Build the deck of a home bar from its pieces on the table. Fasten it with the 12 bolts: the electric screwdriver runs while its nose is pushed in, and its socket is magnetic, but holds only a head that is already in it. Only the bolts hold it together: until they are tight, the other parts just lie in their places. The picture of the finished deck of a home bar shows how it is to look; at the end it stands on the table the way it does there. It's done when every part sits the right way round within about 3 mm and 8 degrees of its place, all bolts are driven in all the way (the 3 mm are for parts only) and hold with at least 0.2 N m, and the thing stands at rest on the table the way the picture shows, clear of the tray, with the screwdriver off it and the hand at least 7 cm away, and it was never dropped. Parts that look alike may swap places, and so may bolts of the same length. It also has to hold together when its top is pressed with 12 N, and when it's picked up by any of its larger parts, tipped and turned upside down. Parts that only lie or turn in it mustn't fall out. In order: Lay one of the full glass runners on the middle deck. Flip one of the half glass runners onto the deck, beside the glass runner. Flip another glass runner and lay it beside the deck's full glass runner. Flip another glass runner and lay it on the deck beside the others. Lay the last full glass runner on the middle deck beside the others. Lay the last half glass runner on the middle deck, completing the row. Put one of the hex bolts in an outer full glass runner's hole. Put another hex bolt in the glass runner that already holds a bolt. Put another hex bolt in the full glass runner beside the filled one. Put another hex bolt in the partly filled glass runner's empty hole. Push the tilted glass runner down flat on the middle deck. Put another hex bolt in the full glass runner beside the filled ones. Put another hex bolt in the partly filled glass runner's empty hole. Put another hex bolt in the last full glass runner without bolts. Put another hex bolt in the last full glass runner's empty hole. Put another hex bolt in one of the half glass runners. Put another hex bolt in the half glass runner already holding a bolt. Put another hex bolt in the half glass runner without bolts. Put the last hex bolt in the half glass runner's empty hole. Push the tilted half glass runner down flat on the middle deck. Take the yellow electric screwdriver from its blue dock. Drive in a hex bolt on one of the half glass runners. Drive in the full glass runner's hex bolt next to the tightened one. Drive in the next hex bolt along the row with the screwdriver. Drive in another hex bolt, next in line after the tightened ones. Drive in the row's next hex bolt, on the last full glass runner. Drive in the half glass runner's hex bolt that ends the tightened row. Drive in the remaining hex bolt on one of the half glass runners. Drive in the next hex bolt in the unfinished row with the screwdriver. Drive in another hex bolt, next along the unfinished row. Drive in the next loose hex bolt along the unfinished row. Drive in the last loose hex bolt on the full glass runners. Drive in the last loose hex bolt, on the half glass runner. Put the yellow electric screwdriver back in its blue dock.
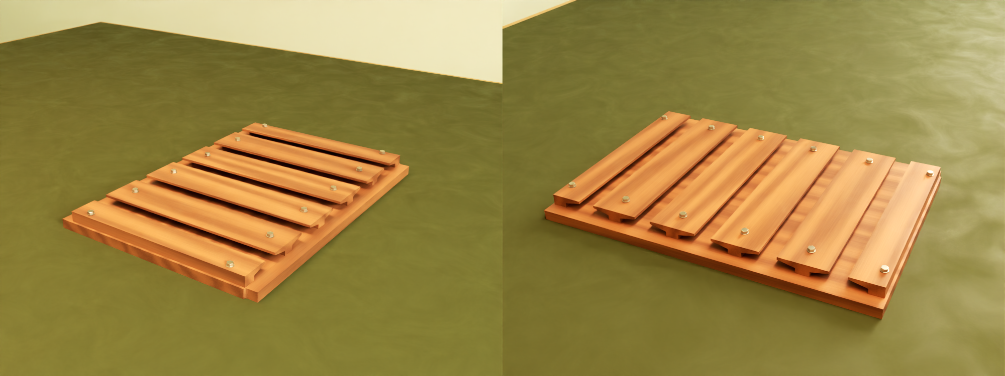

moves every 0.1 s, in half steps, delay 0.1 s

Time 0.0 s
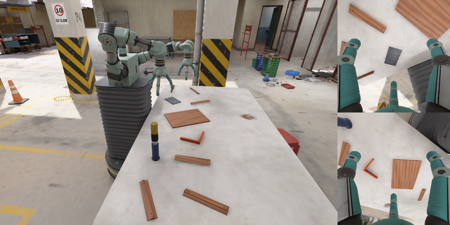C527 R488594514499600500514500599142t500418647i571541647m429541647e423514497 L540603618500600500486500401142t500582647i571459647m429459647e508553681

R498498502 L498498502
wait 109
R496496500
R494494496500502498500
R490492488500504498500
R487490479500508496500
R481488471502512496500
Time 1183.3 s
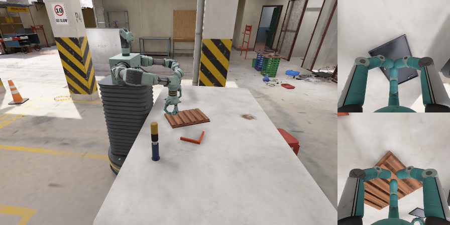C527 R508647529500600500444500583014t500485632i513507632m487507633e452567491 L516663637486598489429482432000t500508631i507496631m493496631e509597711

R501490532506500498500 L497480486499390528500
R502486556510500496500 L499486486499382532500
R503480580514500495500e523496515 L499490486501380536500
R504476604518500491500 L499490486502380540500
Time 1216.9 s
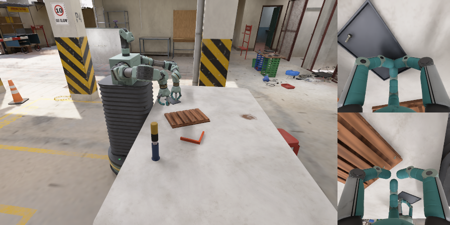C527 R496647567511599508445500583014t500485632i513508632m487508632e466565501 L518669640500600500588500548000t500508632i507497631m494496631e508603709

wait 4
L502494496
L504488488
L511484470
L518482451
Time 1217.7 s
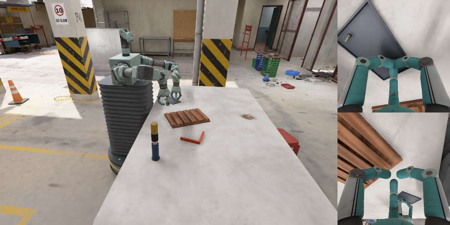C527 R496647567511599508445500583014t500485632i513508632m487508632e466565501 L519669640500600500588500548000t500508632i507497631m494496631e508603709

L527484427
L533486409
L536496405
L533504409
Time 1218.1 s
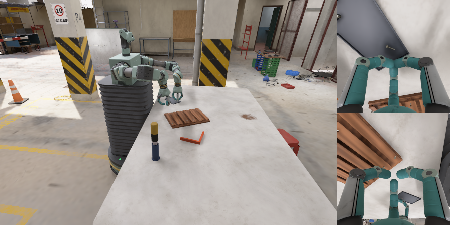C527 R496647567511599508445500583014t500485632i513508632m487508632e466565501 L522667631500600500588500548000t500508632i507497631m494496631e512602700

L525516429
L518522449
L509524470
L503524486
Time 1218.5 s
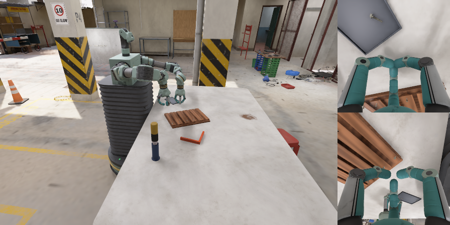C527 R496647567511599508445500583014t500485632i513508632m487508632e466565501 L527669618500600500588500548000t500508632i507497631m494496631e514603687

L500518496
L498514500
Lt500499499i497501498m502501499
Lt500502500i501499500m498499500
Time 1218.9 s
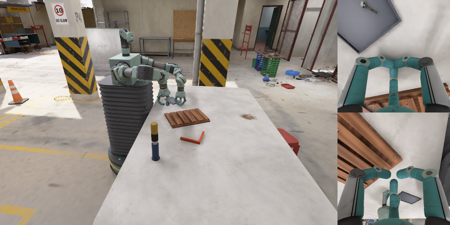C527 R496647567511599508444500583014t500485632i513508632m487508632e466565501 L528672616500600500588500548000t500508632i507497631m494496631e513605685

Lt500504501i504497501m496498501
Lt500504501m496498502
hold
Lt500503501i503499501m497498501
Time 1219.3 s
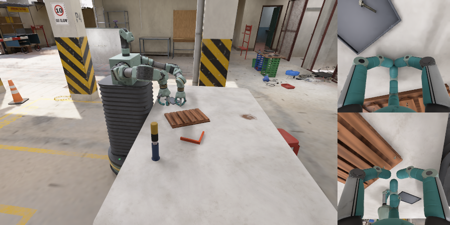C527 R496647567511599508445500583014t500485632i513508632m487508632e466565501 L528673616500600500588500548006t500511632i509494632m491495632e513605685

L498496502t500502500
L498494502t500501500
L498490502
L498486502500502500500
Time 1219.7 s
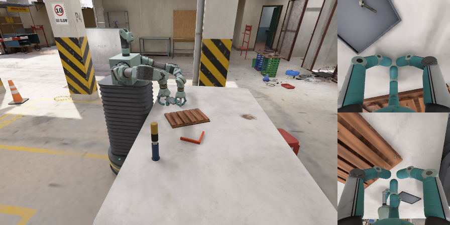C527 R496647567511599508445500583014t500485632i513508632m487508632e466565501 L528673616500600500588500548012t500514633i512494633m488493633e513605685

L496486498500520498500
L492486496498544494500
L486488489498576490500
L480492487499602486500
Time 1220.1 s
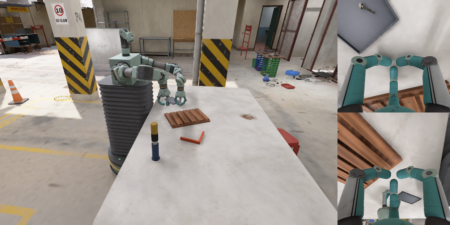C527 R496647567511599508445500583014t500485632i513508632m487508632e466565501 L527671616501600500591499542012t500514633i512494633m488493633e514604685

L481492485501618484500
L479494485501624482500
L482494487501610484500
L484494489498588488500
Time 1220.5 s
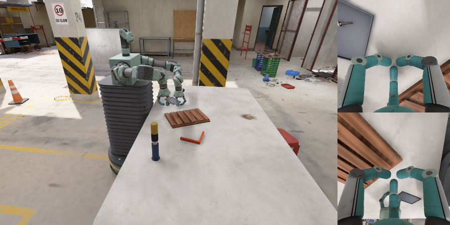C527 R496647567511599508445500583014t500485632i513508632m487508632e466565501 L525670614508600497599492487012t500514633i512494633m488493633e515599684

L490496494498558492500
hold
hold
hold
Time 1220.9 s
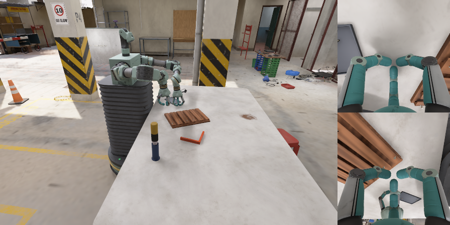C527 R496647567511599508445500583014t500485632i513508632m487508632e466565501 L524670612512599493586486451012t500514633i512494633m488493633e515596685

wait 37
L498496502
L496488504
L494478506502502500500
L485466517502510500500
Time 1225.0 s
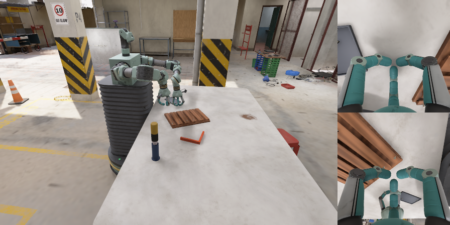C527 R496647567511599508445500583014t500485632i513508632m487508632e466565501 L523669612512599492585486449012t500514633i512494633m488493633e515596685

L475458533502518502500
L458458556504532502500
L443464576506542504500
L430474595508552504500
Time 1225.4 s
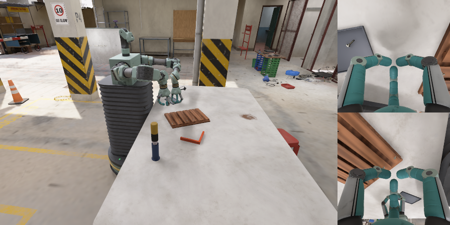C527 R496647567511599508445499583014t500485632i513508632m487508632e466565501 L520664617510599493579487441012t500514633i512494633m488493633e515592689

L422484605508558506500
L418488611510564506500
L416490613510564508500
L418492613510566506500
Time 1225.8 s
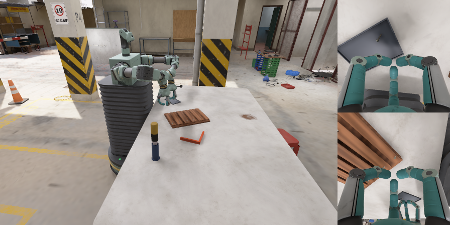C527 R496647567511599508445500583014t500485632i513508632m487508632e466565501 L508661632506600494558492419012t500514633i512494633m488493633e513587701

L420494611510562506500
L426500599508558506500
L435508584508548506500
L452518560506536504500
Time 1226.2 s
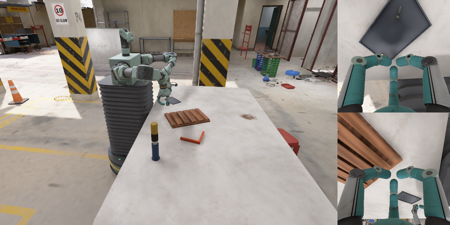C527 R496647567511599508445500583014t500485632i513508632m487508632e466565501 L496661648502600498529497404012t500514633i512494633m488493633e509582714

L468526541504524504500
L481532521
L488532512502506502500
L492528504
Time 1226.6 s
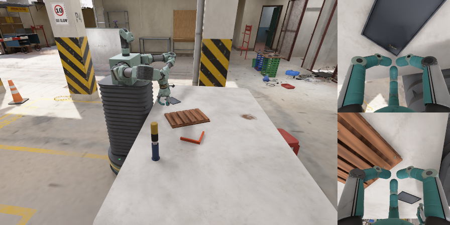C527 R496647567511599508445500583014t500485632i513508632m487508632e466565501 L491666655500600500516500401012t500514633i512494633m488493633e506584720

L496520502
L496512500
hold
L498500500
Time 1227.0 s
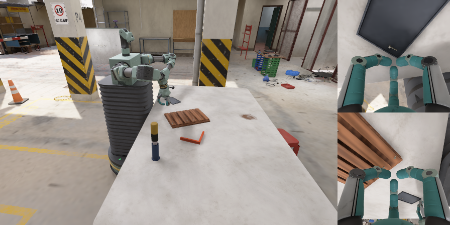C527 R496647567511599508445500583014t500485632i513508632m487508632e466565501 L491668655500600500516500401012t500514633i512494633m488493633e506586719

hold
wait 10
L512498498504506508500
L528498497509512518500
L546500494513518527500
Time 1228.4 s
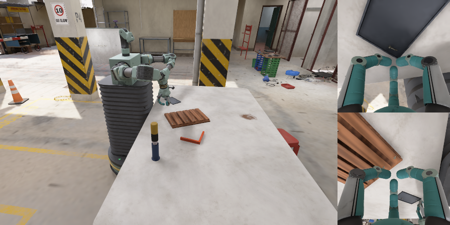C527 R496647567511599508445500583014t500485632i513508632m487508632e466565501 L491669655498600501515501401012t500514633i512494633m488493633e507586719

L550502492515522533500
L540506494511518526500
L524512495
L508512498
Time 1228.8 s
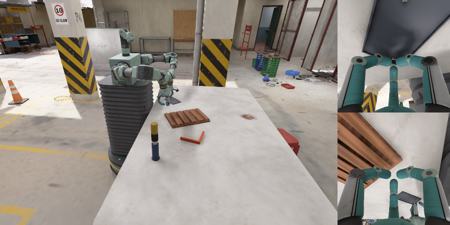C527 R496647567511599508445500583014t500485632i513508632m487508632e466565501 L498669654484598509504510401012t500514633i512494633m488493633e509583714

L500512500
L498508502
L498506502t500498500i498501500m502501500
L498504502500498500500t500498499i497501498m503502498
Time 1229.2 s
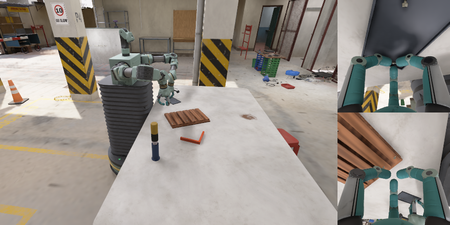C527 R496647567511599508444500583014t500485632i513508632m487508632e466565501 L499671654482598510503510401011t500514633i512494633m488493633e510585712

Lt500496498i495502497m505503497
Lt500496497i494503496m505503496
Lt500497498
L498498502t500498499i497502499m503502499
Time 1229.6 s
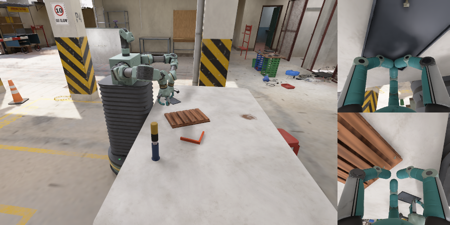C527 R496647567511599508445500583014t500485632i513508632m487508632e466565501 L499672654482598510503510401002t500510631i507496630m492496630e510585713

hold
Lt500498500
L498498502500502500500
L502500498i497501498m503502498
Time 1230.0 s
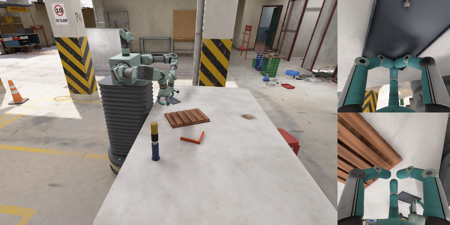C527 R496647567511599508445500583014t500485632i513508632m487508632e466565501 L499672654482598510503510401002t500510631i507496631m493496631e509585713

L504500494t500497499m504502498
L508500490494500492500
L510502490489500482500
L508502490485500471500t500498499i496502498
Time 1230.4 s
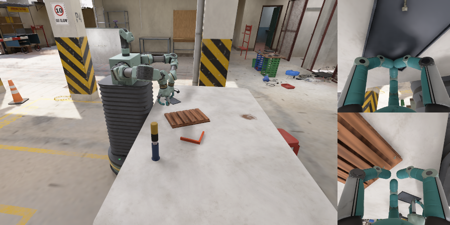C527 R496647567511599508445500583014t500485632i513508632m487508632e466565501 L500672653483598509503509400002t500509631i507496631m493495631e510585712

L506502494483500467500
L504502494485500473500
hold
L500498498
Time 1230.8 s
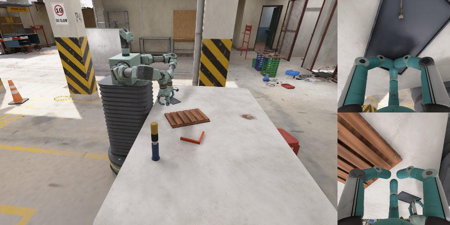C527 R496647567511599508445500583014t500485632i513508632m487508632e466565501 L501672652498600501503501400002t500509631i507496631m493496631e508585716

L498494500
L498488500
L498480500
L498480500
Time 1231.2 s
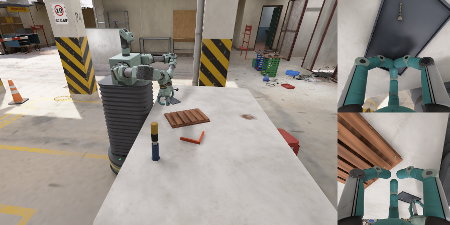C527 R496647567511599508445500583014t500485632i513508632m487508632e466565501 L502671652500600500504500400000t500509631i507496631m494496631e508585717

Lt500497499i496502498
Lm503502498
L498498500
Lm504502498
Lt500497498
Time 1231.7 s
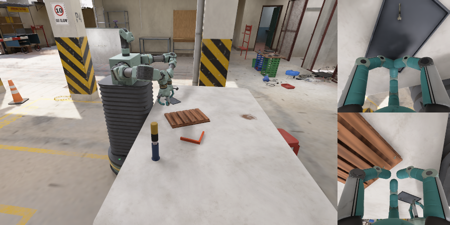C527 R496647567511599508445500583014t500485632i513508632m487508632e466565501 L501669652500600500504500400000t500508632i506496631m494496631e508584717

hold
Li496502497
hold
hold
L500498502
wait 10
Lt500499499i498501499m502501499
Lt500502500i502499500m498499500
Lt500504501i504497501m496497502
Lt500504501i504498501
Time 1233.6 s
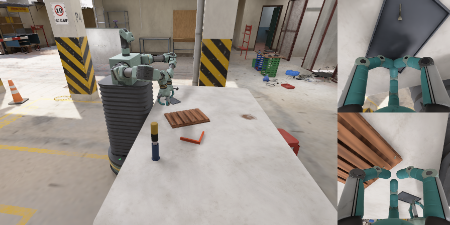C527 R496647567511599508445500583014t500485632i513508632m487508632e466565501 L502669652500600500504500400003t500510632i508495632m492495631e508584717

Lm497498501
Lt500503500i503499500m497499500
L498496500t500502500i502499500
hold
L494494502500498500500
L486494501500494500500
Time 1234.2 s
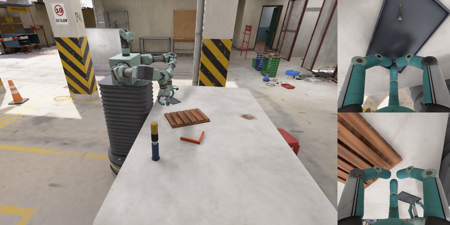C527 R496647567511599508445500583014t500485632i513508632m487508632e466565501 L502669652500600500504500400011t500514633i512493632m488493632e508584717

L474494503500488500500
L462494505500482500500
L454494506500478500500
L450494506500476500500
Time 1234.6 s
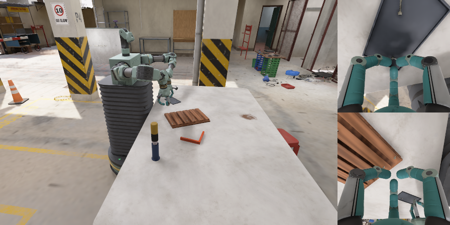C527 R496647567511599508445500583014t500485632i513508632m487508632e466565501 L499669652500600500508500400012t500514633i512493632m488493632e507584717

L456496506500480500500
L464498505500484500500
hold
hold
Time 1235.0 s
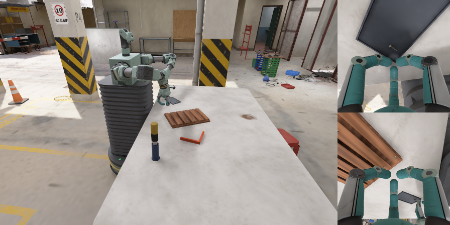C527 R496647567511599508445500583014t500485632i513508632m487508632e466565501 L492668653500600500519500402012t500514633i512493632m488493632e507587718

L494498502
hold
hold
hold
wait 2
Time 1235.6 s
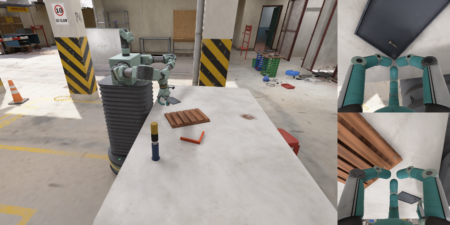C527 R496647567511599508445500583014t500485632i513508632m487508632e466565501 L491668653500600500521500402012t500514633i512493632m488493632e507587718

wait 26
L506498500500498500500
L524502497500494500500
L544504496502492498500
L558506492502490498500
L556508492500490498500
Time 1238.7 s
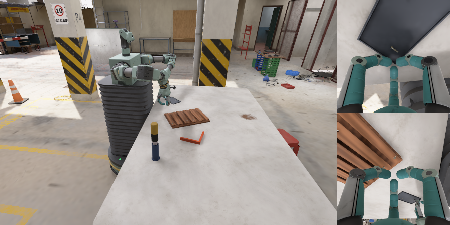C527 R496647567511599508445500583014t500485632i513508632m487508632e466565501 L495669653500600500524500403012t500514633i512493632m488493632e507587718

L540510494500494500500
L522514497
L506514500
L500512500
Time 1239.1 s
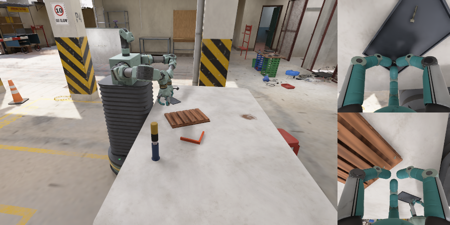C527 R496647567511599508445500583014t500485632i513508632m487508632e466565501 L501671652500600500527500404012t500514633i512493632m488493632e507588717

L498508500
L498506500
hold
hold
hold
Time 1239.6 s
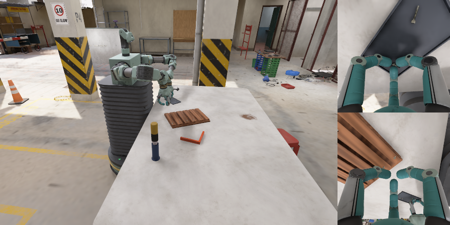C527 R496647567511599508445500583014t500485632i513508632m487508632e466565501 L501672652500600500527500404011t500514632i512493632m488493632e507589717

Lm500499501
Li501499501
Lm499499501
Lt500501501
hold
L498502502t500498501i498501501m502501501
L498502502500498500500t500499500i498501499m502501499
L498502502500496500500t500497498i495503497m505503497
L498502502500498500500t500496498i495503497m505503497
Lt500497499
hold
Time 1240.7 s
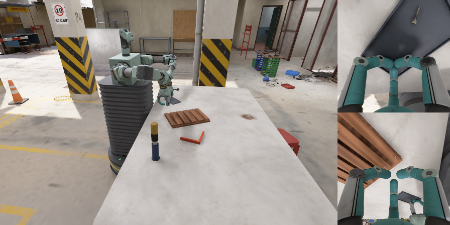C527 R496647567511599508445500583014t500485632i513508632m487508632e466565501 L501673652500600500528500404002t500510630i507496630m493496630e507589717

L496500502500498500500t500498500
L496500502500500500500i497502499m502501499
L496500502500502500500m503501499
L496496502
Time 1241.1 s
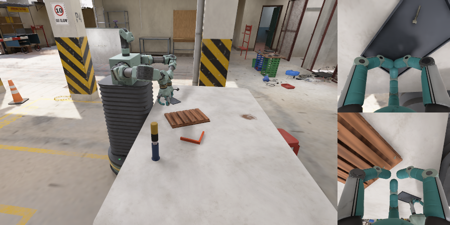C527 R496647567511599508444500583014t500485632i513508632m487508632e466565501 L501673652500600500529500404002t500509631i507496630m493496630e507589717

L496490502i497502498
L496482502
L498478500
L498480500
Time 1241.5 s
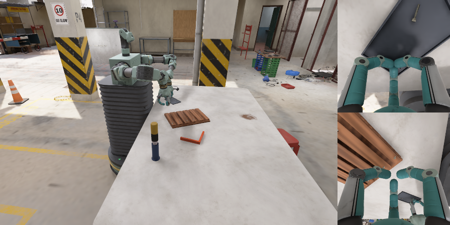C527 R496647567511599508445500583014t500485632i513508632m487508632e466565501 L501671652500600500527500404001t500509631i507496631m493496630e507589718

hold
hold
hold
hold
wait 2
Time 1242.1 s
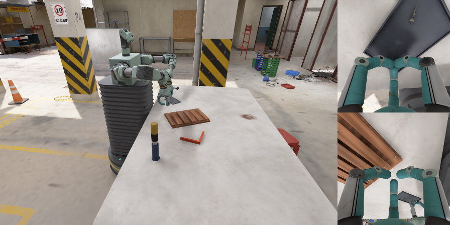C527 R496647567511599508445500583014t500485632i513508632m487508632e466565501 L501670652500600500527500404001t500509631i507496631m493496630e507587718

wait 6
Lt500498498
hold
Lm502501499
hold
hold
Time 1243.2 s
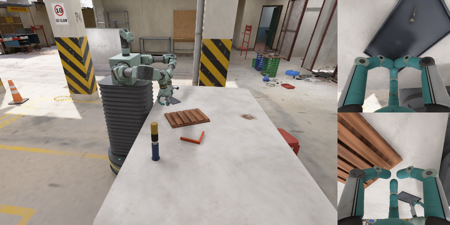C527 R496647567511599508445500583014t500485632i513508632m487508632e466565501 L501670652500600500527500404002t500510631i507496631m493496631e507587718

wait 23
L500496500
L504492492
L511488480500498500500
L524486461500494500500
L534484439500490500500
